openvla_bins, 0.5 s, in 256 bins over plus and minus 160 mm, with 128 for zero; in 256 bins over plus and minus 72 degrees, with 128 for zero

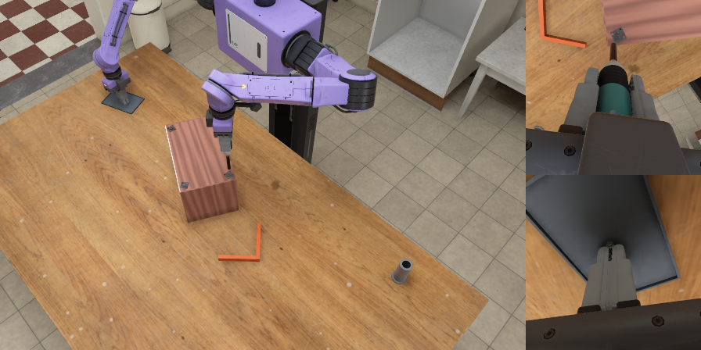R -563 -304 1884, 10 66 74, 66 -61 45, 2. L -105 -94 1314, 0 59 81, 1 -81 59, 31. Base. Camera 2122, 0 -59 -81

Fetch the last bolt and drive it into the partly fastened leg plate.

133 123 109 126 145 140 1 107 104 124 128 111 105 0 128 128 128
